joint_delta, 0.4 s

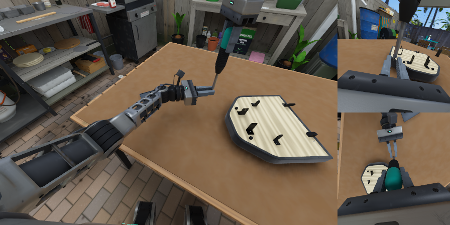R joints 115 18 -110 56 -64 94 -69, 562 -149 303, 0 0 -100, 97 24 0, 35. L joints 46 -4 -41 42 -57 51 -101, 560 -144 116, 18 -98 1, -98 -18 0, 16. Torso joints 377. Base. Head 4 50. Camera 117 5 485, 64 4 -77, 7 -100 0

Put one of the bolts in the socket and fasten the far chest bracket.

R500501501500500500499490 L496505500507500500502501 B500500500 E499500
